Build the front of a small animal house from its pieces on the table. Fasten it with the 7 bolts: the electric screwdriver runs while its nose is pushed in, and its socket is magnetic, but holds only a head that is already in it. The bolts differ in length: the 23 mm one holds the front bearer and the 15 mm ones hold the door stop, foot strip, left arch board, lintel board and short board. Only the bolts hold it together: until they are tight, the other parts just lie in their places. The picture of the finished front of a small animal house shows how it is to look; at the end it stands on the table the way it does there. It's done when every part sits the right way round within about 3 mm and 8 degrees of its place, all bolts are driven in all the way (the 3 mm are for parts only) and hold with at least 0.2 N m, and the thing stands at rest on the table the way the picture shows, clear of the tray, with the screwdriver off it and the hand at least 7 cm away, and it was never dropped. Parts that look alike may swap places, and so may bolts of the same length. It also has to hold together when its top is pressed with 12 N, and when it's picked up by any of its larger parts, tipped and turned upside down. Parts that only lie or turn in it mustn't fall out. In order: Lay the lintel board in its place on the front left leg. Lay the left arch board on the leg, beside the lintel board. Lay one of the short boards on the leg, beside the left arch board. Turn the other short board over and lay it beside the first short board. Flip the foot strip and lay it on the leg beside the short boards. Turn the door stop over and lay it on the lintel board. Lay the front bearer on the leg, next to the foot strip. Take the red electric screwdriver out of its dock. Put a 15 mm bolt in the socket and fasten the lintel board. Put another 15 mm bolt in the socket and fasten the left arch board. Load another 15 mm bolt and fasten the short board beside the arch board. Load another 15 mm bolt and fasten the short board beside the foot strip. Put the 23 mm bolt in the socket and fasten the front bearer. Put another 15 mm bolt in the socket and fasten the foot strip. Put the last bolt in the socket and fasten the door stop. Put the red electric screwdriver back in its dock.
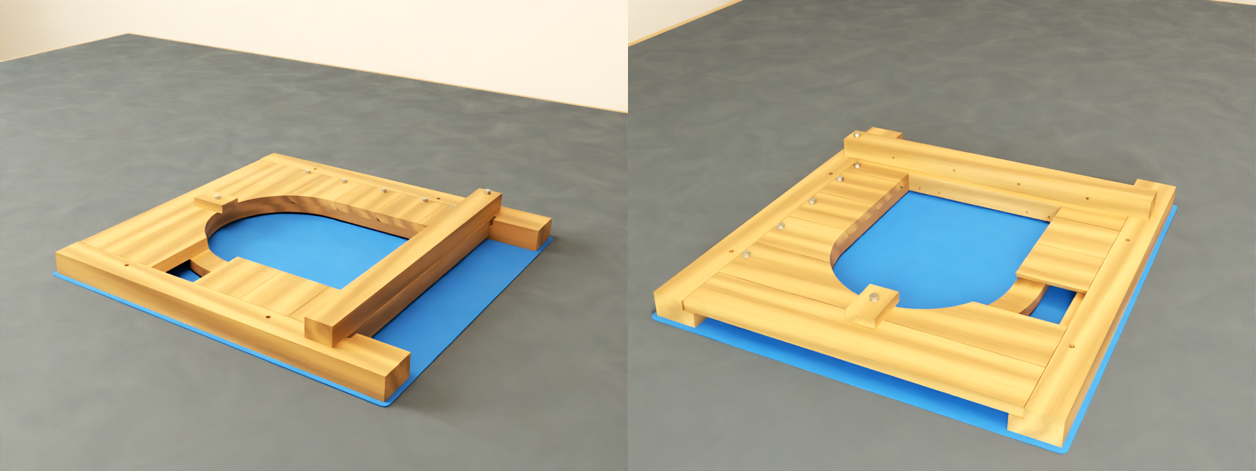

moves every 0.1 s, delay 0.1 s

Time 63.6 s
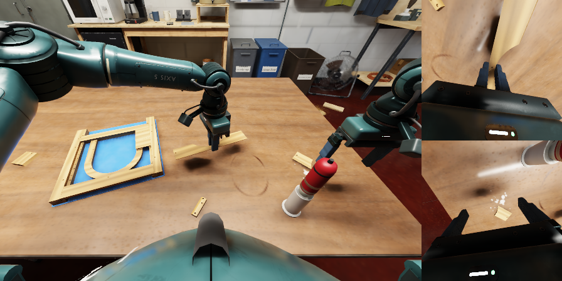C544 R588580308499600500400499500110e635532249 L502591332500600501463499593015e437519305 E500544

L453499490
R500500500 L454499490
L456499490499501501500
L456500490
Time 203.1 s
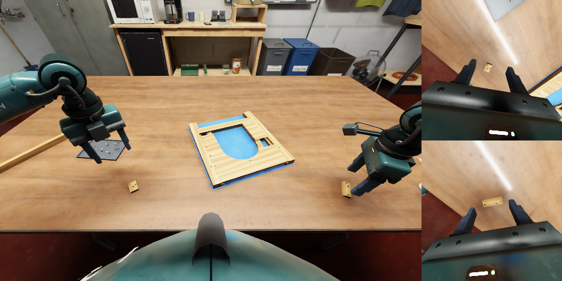C544 R603597304498600500547500588073e637539237 L435583318500600500577500564066e379544271 E500544

R502507499
R500504500
hold
hold
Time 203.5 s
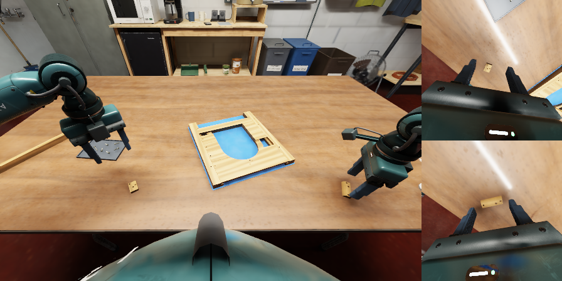C544 R604600304499600500549500587073e637539236 L435583318500600500577500564066e379544271 E500544

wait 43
R500501500
R501503500
R501506499
R501509499
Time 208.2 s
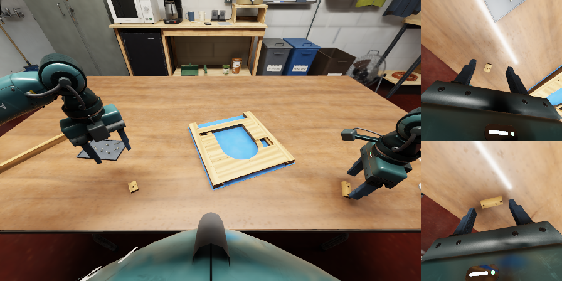C544 R604600304499600500548500587073e637539236 L435583318500600500577500564066e379544271 E500544

R500511499
R500511499
R500509500
R500506500
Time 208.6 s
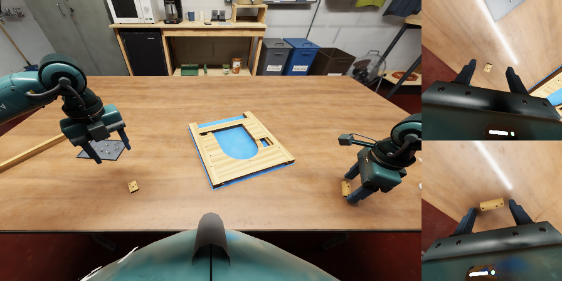C544 R604604303499600500549500587073e637540236 L435583318500600500577500564066e379544271 E500544

R500504500
hold
R500500500500499501497
hold
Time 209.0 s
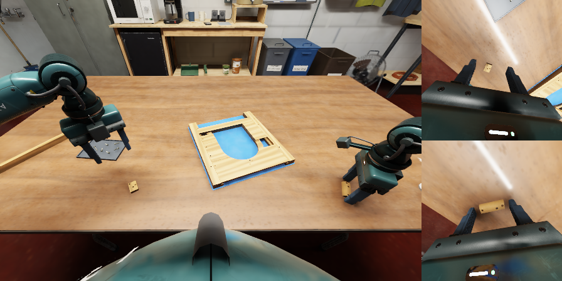C544 R604606303499600500549500587073e637540236 L435583318500600500577500564066e379544271 E500544

R500500500500500500497
hold
R500500500500500500497
hold
